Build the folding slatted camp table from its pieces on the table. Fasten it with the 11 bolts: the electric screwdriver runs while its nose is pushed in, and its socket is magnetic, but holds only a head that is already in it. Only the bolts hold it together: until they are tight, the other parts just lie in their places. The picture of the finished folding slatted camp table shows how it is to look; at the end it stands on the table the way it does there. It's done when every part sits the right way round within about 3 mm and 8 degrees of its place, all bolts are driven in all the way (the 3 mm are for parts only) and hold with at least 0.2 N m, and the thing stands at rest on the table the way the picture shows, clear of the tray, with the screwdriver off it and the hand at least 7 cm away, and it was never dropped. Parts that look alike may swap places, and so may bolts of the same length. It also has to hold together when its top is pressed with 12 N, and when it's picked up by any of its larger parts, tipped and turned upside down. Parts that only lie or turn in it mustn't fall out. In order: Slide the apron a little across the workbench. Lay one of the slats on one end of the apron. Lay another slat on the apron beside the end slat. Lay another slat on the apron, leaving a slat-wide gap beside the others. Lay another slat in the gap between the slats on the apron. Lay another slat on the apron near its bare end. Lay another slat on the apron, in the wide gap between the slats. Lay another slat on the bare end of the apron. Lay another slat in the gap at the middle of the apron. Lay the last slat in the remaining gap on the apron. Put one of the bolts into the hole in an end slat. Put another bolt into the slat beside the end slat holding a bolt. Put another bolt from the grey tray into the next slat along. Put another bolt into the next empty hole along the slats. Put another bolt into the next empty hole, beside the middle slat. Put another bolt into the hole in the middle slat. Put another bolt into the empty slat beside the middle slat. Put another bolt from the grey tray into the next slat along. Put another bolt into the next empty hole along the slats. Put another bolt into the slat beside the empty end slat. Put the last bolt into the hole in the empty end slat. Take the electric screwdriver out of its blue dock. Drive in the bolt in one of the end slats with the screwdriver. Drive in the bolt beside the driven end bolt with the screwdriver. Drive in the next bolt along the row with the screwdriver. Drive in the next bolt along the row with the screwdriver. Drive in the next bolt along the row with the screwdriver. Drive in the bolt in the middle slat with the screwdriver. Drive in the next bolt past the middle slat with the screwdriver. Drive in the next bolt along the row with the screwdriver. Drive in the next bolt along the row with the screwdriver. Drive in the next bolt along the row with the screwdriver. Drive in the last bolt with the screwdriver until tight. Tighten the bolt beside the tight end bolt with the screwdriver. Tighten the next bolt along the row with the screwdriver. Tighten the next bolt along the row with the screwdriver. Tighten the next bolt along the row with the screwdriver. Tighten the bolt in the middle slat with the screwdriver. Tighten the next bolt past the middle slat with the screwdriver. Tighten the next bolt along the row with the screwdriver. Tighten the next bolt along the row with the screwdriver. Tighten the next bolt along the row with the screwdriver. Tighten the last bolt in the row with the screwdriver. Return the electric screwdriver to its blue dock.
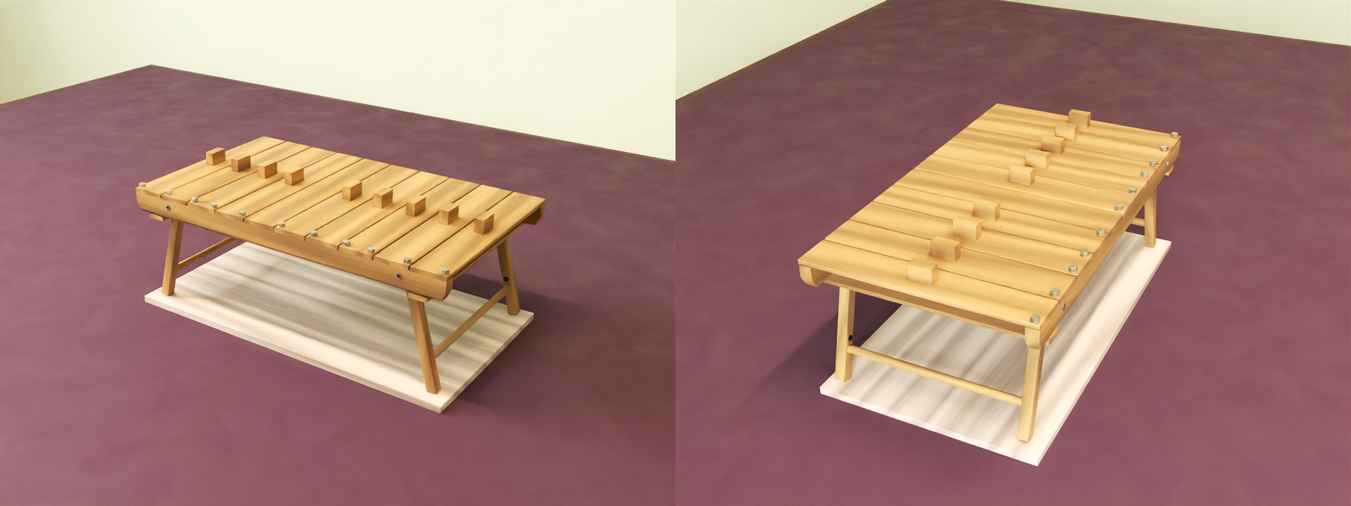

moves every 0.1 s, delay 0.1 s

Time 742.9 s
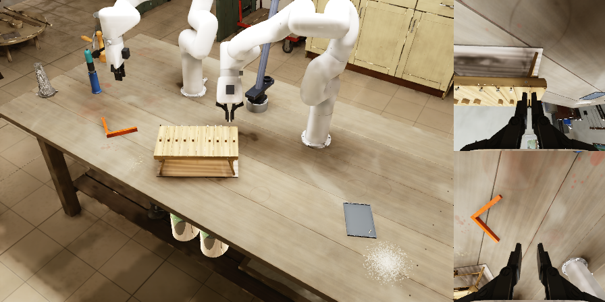C541 R386735652500600500519500598024e474642704 L504747588501584446600500500006e592641595

L500506500
hold
hold
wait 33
L500501500
L500502500
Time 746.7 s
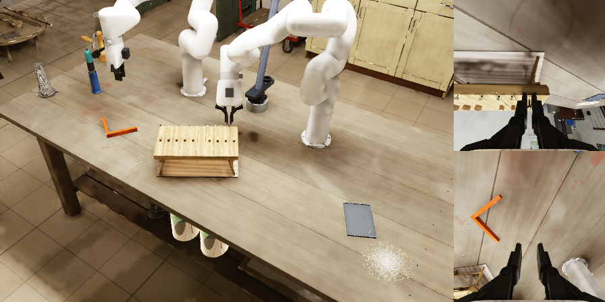C541 R386735652500600500519500598024e474642704 L504749588500584446600500500006e592641596

hold
L500502500
L500503500
hold
L500502500
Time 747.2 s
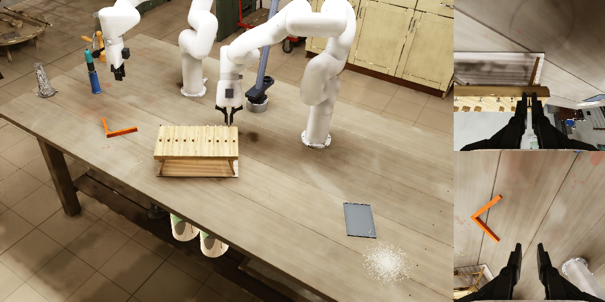C541 R386735652500600500519500598024e474642704 L504750588500584446600500500006e591641597

hold
L500501499
L501501499
L501501500
hold
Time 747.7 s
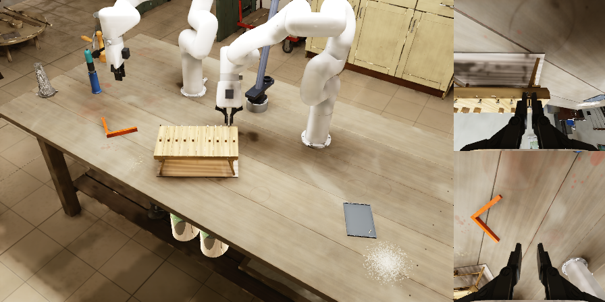C541 R386735652500600500519500598024e474642704 L504751588500584446600500500006e591641597

hold
L500500501
hold
L499500501
hold
